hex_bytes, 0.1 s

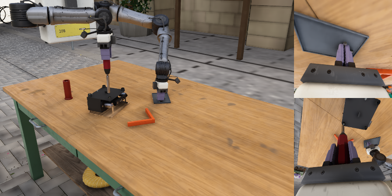R -190 288 1181, 0 100 1, 5 -1 100, 30. L 68 584 1382, -6 100 -1, 19 0 -98, 3. Base. Camera 1363, -1 39 92, 100 2 0

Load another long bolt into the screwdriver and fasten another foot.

824740771800800800FEE7E08087617D680682EFFF800800800
